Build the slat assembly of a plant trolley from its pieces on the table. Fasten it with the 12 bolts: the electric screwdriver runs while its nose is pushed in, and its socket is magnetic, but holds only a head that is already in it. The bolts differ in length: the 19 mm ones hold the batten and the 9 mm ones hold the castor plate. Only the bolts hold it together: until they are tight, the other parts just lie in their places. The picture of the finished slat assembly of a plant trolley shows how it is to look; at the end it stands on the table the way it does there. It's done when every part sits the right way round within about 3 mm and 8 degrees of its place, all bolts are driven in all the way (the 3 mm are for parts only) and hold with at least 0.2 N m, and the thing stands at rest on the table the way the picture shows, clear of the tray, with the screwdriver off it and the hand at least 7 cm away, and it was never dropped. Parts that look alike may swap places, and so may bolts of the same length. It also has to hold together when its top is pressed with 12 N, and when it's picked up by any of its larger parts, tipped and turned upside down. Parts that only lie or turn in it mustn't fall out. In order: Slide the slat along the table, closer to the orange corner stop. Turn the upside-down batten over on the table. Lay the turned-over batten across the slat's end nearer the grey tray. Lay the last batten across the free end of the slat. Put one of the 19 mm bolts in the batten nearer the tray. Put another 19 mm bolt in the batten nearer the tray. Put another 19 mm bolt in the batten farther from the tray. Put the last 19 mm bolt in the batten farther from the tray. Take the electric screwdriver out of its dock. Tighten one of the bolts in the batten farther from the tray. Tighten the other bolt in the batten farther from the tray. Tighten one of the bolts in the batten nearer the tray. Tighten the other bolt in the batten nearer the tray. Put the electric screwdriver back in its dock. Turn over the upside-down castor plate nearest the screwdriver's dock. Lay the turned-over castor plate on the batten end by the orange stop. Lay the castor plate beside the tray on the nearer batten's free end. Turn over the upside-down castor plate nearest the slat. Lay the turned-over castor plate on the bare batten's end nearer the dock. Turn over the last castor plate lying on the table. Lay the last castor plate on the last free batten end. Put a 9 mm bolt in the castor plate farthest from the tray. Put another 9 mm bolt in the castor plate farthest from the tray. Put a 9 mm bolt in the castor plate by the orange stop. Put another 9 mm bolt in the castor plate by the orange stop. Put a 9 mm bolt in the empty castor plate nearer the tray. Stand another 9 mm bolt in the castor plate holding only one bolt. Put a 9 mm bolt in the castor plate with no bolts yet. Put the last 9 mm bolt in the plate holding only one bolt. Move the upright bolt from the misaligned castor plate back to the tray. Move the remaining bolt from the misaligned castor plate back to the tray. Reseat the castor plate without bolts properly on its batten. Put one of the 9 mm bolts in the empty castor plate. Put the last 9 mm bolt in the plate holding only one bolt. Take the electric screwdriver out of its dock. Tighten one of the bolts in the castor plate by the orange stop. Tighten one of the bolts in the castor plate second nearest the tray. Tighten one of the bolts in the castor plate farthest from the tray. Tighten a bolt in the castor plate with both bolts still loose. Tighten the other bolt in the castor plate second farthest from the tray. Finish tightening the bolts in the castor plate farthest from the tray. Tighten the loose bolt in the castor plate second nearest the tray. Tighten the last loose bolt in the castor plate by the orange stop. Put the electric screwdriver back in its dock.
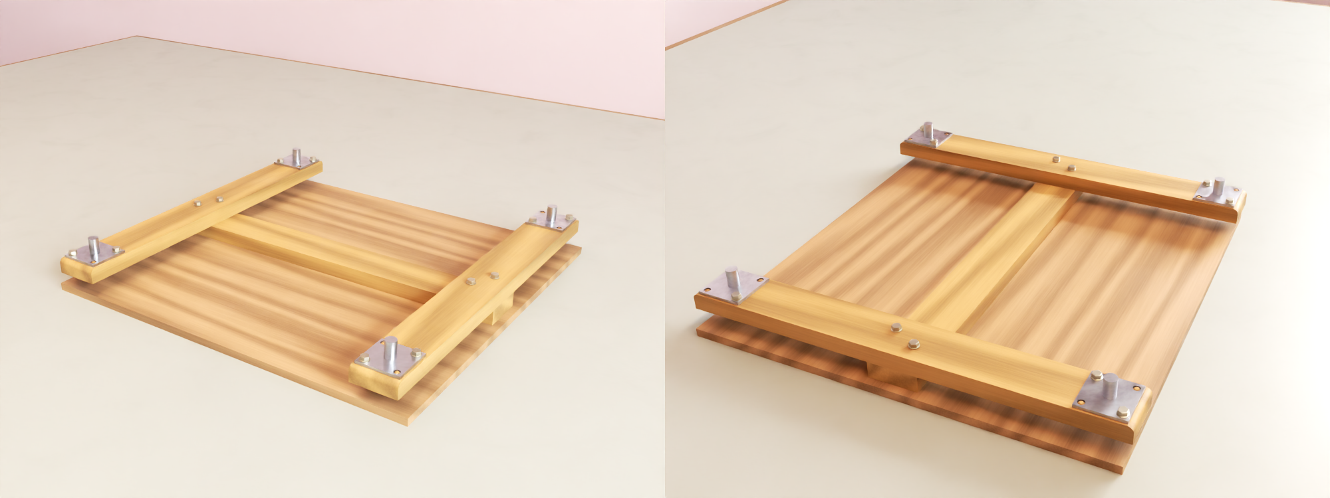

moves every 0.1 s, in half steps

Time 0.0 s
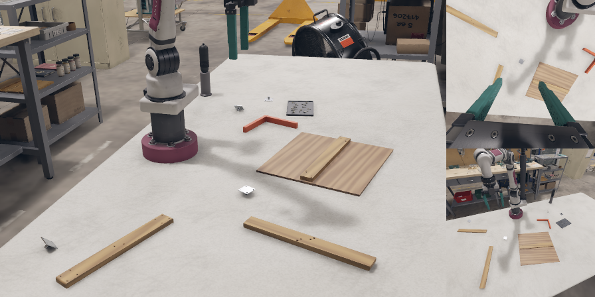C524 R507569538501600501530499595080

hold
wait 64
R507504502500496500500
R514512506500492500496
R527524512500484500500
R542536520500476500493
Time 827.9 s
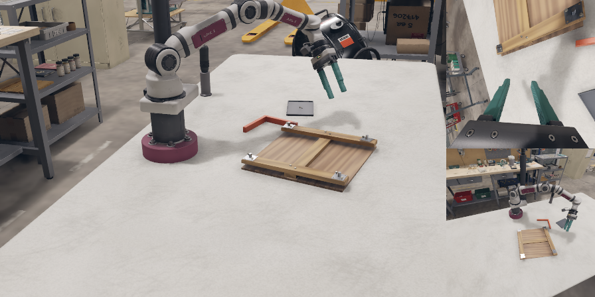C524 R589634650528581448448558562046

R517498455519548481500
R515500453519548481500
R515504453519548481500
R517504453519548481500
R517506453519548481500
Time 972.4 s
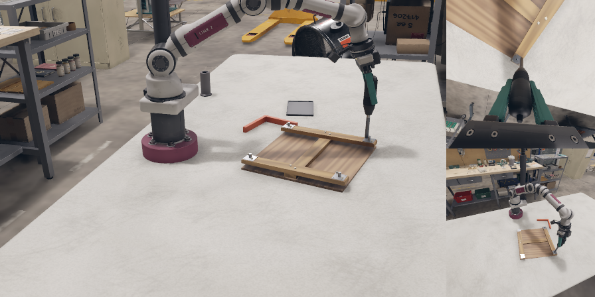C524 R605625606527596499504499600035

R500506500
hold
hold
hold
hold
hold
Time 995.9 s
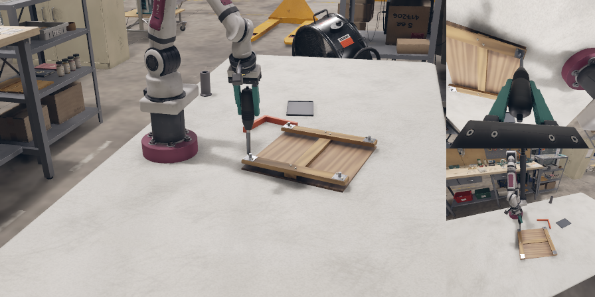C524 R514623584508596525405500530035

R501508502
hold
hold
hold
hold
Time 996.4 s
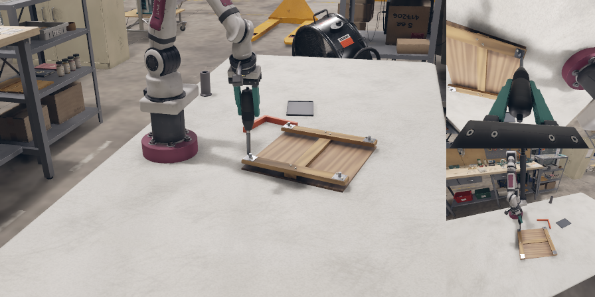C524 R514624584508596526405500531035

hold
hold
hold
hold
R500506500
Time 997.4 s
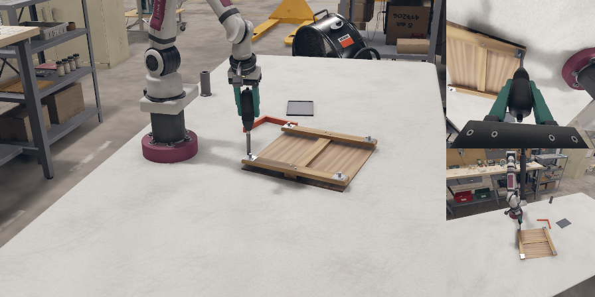C524 R514624584508596526405500530035

hold
R501506502
hold
hold
hold
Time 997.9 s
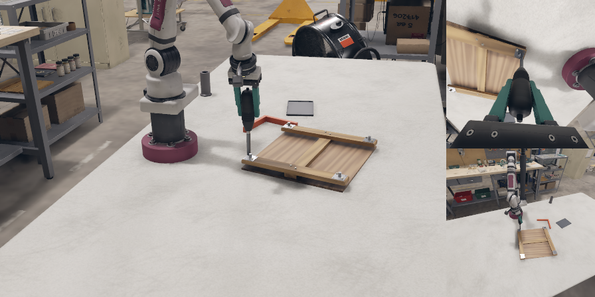C524 R514624584508596526405499530035

hold
hold
hold
hold
R500506500
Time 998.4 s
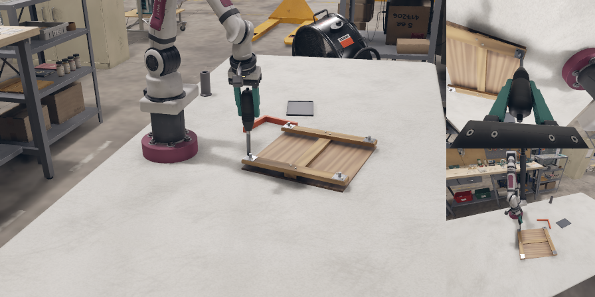C524 R514624584508596526405499530035

hold
hold
hold
hold
R500506500
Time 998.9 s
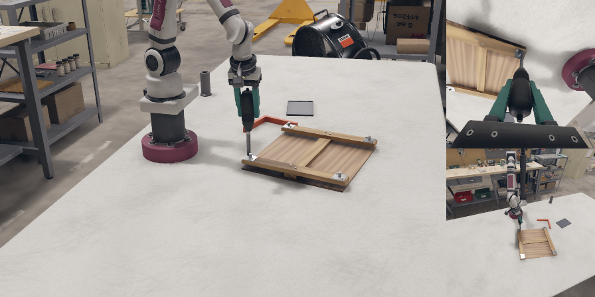C524 R514624584508596526405499530035

hold
hold
hold
hold
hold
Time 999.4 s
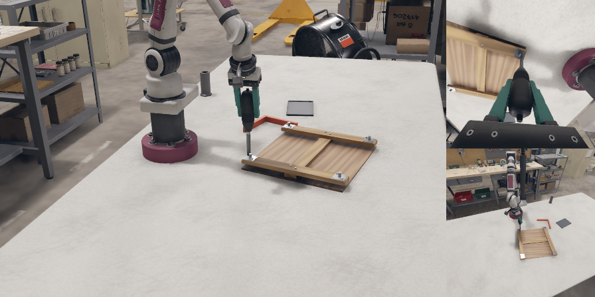C524 R514625584508596527405500530035

R501506502
hold
hold
hold
hold
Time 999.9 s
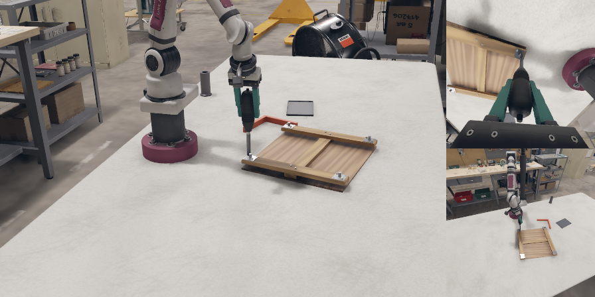C524 R514625584508596526405499531035

hold
hold
hold
hold
hold
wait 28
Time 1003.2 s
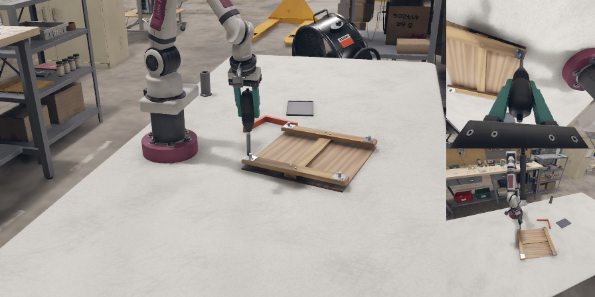C524 R514625584508596526405499531035

R502502499501500502500
R506498498502500506500
R511498496504500513500
R517498493505500517500
R517500493506500519500
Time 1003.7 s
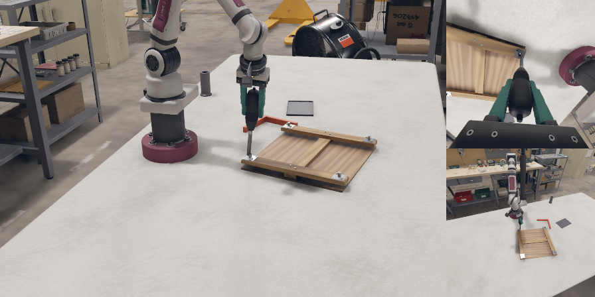C524 R517624583497595530405488530035

R517500493505500515500
R505498496501500504500
R494496502497500490500
R485494507495500483500
R483492507493500479500
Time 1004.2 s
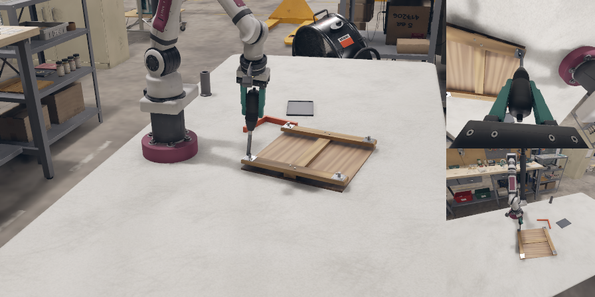C524 R516624584501596528405492530035

R482490508493500479500
R483490505495500483500
R490488503
R500486500501500504500
R505482496
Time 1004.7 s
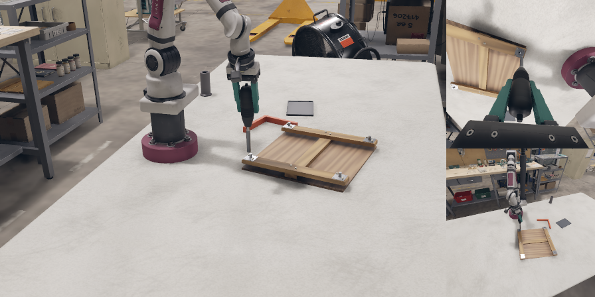C524 R513621584509596526405500530035

R505480494501502502500
R505478482500512500500
R509478468500520500500
R511482463500522500500
R509488468500518500500
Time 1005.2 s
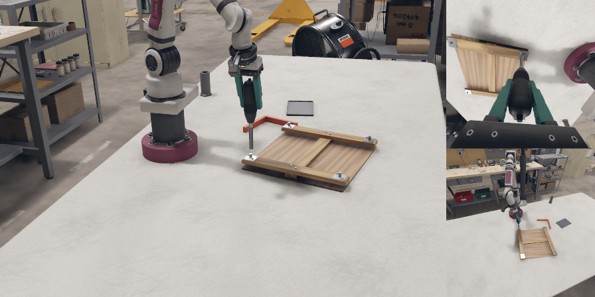C524 R516616578512596525410500543035

R504492480500512500500
hold
hold
hold
hold
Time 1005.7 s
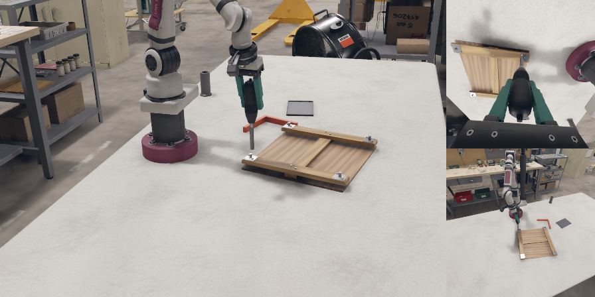C524 R516615576513596525411500546035

hold
hold
hold
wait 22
R502502499
R502508499
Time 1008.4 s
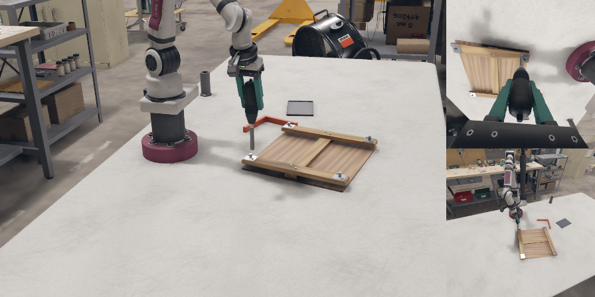C524 R516616576513596525411500546035

R500514500
R500520500
R500520500
R500516500
R500512500
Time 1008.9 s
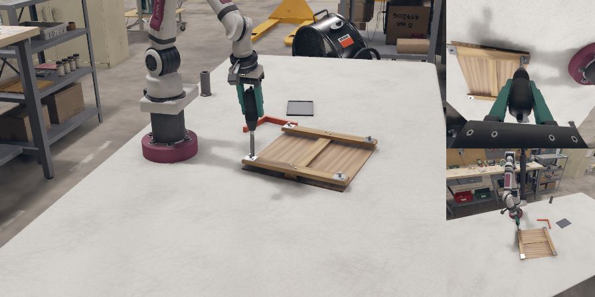C524 R516621576513596525411500546035

R500508500
R501506502
hold
R500500500
R500500500
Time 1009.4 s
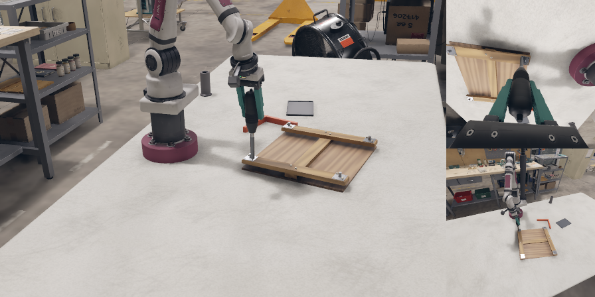C524 R516623576513596524411500546035

R501502502
hold
R498500501
R499502498
hold
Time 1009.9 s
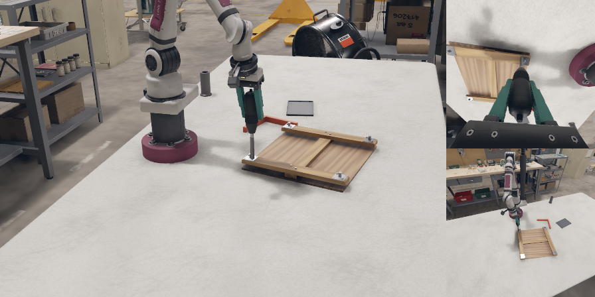C524 R516623576513596525411500546035

R502504499
R503504501
R503504501
R501506502
hold
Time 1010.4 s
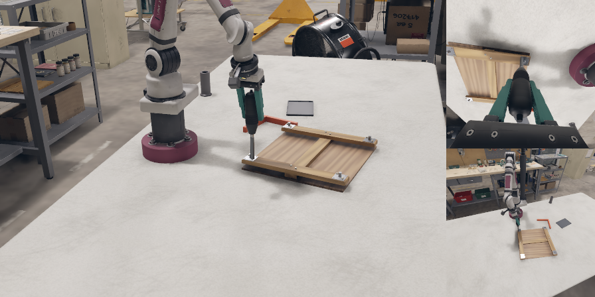C524 R516623576512596524411500546035

hold
R501506502
hold
hold
hold
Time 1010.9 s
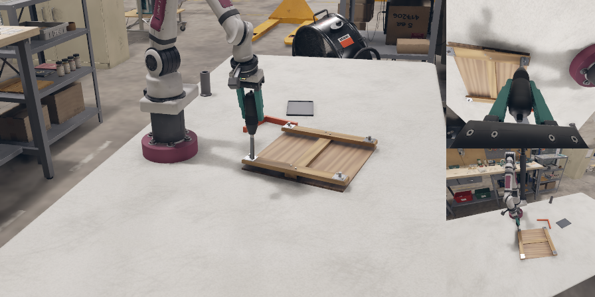C524 R516624576512596524411500546035

hold
hold
hold
hold
R500506500
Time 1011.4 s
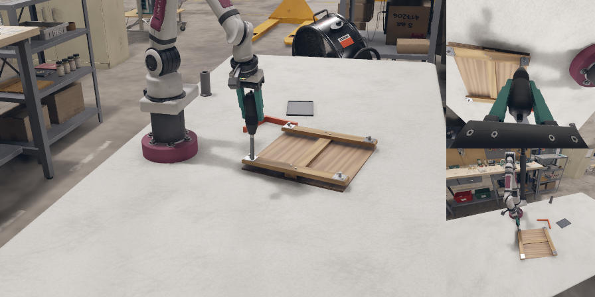C524 R516624576512596524411500546035

hold
hold
hold
hold
hold
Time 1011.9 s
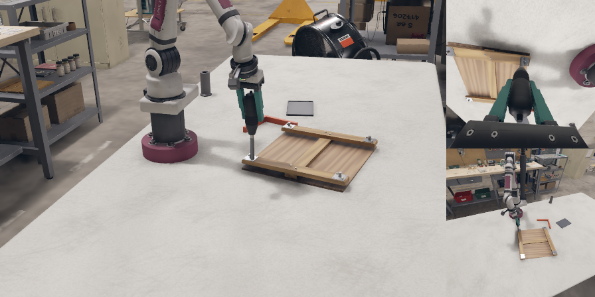C524 R516624576513596524411500546035

hold
hold
hold
hold
hold
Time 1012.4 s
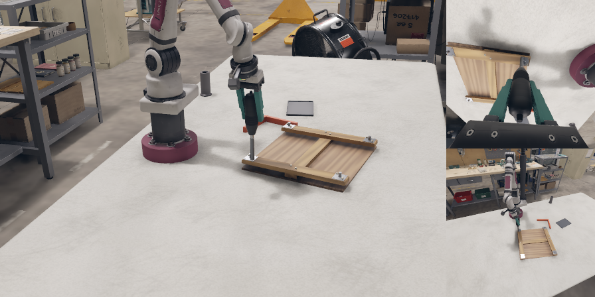C524 R516624576513596524411500546035

hold
hold
R500506500
hold
hold
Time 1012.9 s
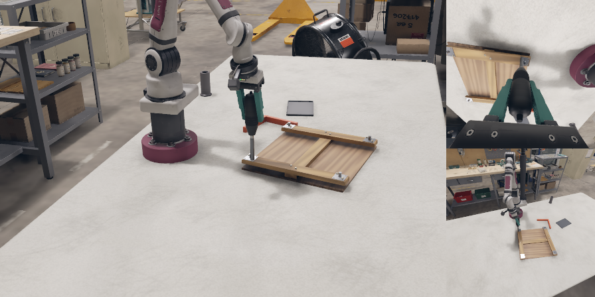C524 R516624576513596525411500546035

hold
hold
hold
hold
R500498500
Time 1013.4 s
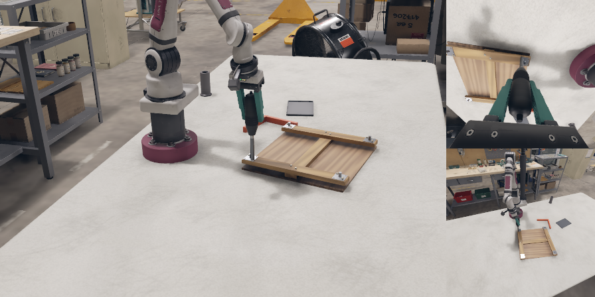C524 R516624576513596525411500546036

hold
hold
hold
hold
hold
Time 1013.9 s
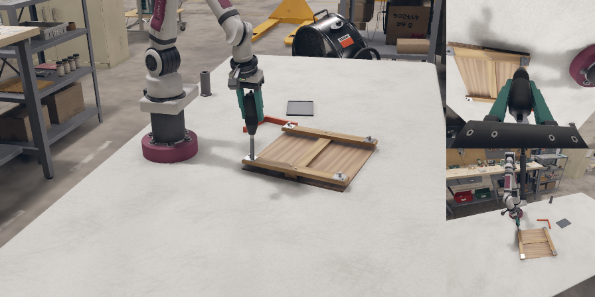C524 R516624576513596525411500546036

hold
hold
hold
hold
R502502499
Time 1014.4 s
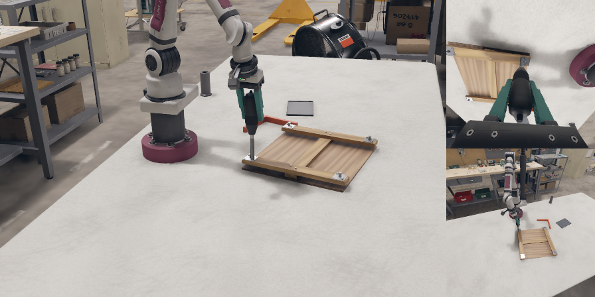C524 R516624576513596525411500546036

R506502498503500503500
R509502495505502509500
R513502494506502513500
R517502493509500516500
R516502491509500516500
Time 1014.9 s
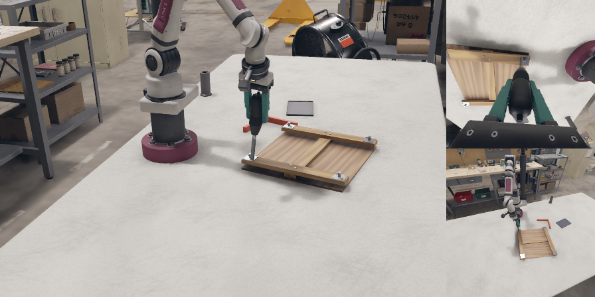C524 R519624575501595530412487546036

R512500492506502511500
R502498499500500500500
R491494505494500489500
R484494509491500484500
R484494509490500482500
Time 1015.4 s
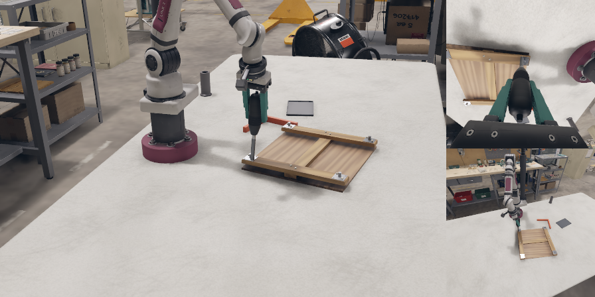C524 R518624576507596527412493547036

R484492509492500482500
R486490509493500485500
R495486504499498496500
R501484497502500506500
R505484496
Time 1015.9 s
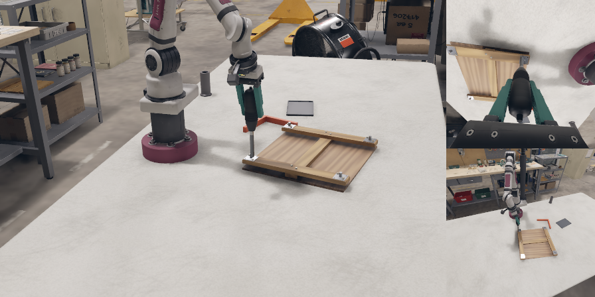C524 R516621576513596524412500547036

R509486495500502500500
R522482489502506499500
R536478480500514500500
R553474469500522500500
R567474460499526498500
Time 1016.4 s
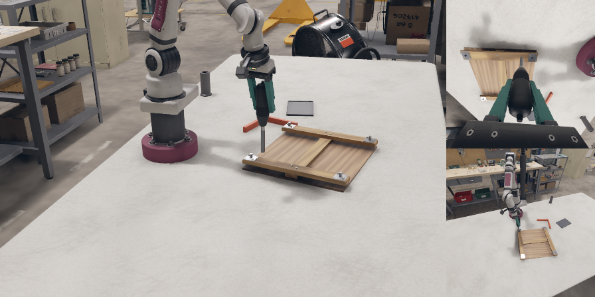C524 R526615571515596523418499557036

R577478453499530498500
R582484449499534498500
R584490446499534498500
R586494446499534498500
R586496448499534498500
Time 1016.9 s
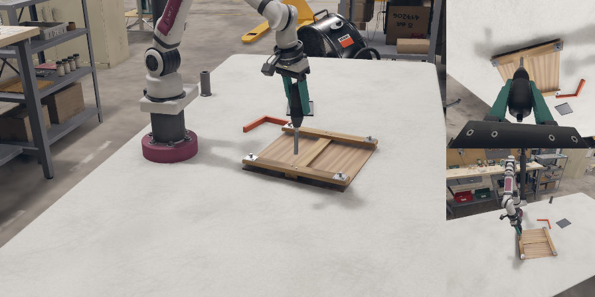C524 R548613558520596519438498578036

R586496448497534497500
R586500448497534497500
R582506449499534498500
R573508454499530498500
R561508462497526497500
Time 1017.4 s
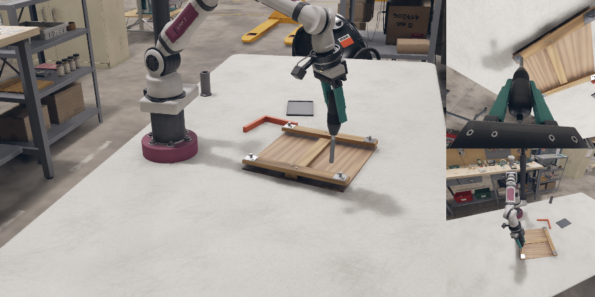C524 R569614546524596512463498593036

R544508474497518497500
R528506483499512498500
R513502489
R505498496499502498500
R500498500
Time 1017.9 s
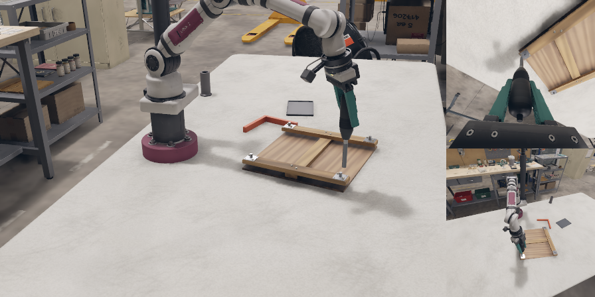C524 R574615543527596509470499595036

hold
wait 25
R500500500
R499506498
R501514497
R501520497
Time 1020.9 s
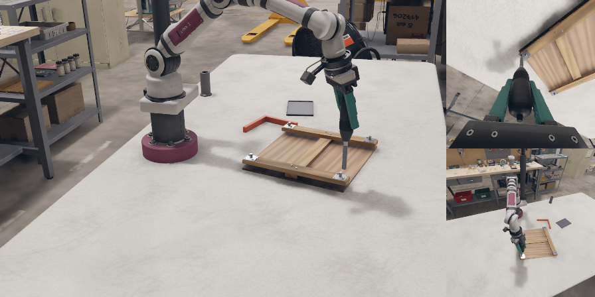C524 R574617542527596509470499595036

R499522498
R497518499
R498514501
R500508500
R500506500
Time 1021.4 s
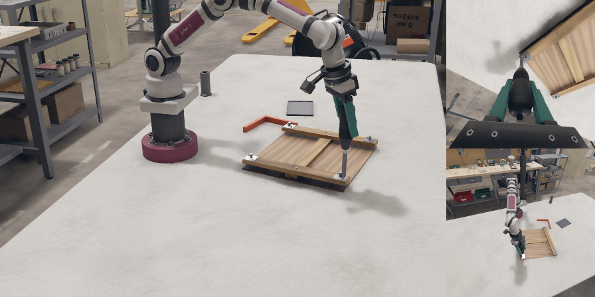C524 R574622542527596509470499595036

hold
R500502500
hold
R501504502
hold
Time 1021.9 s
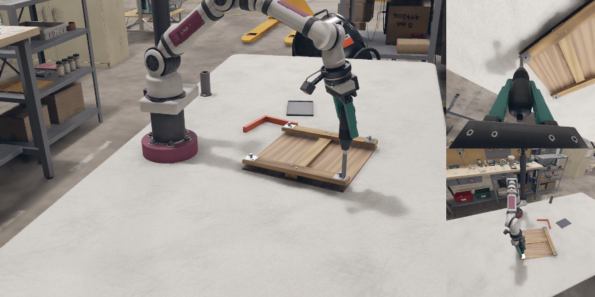C524 R574622542526596509470499595036

R501506502
R498506501
hold
R502506499
R502506499
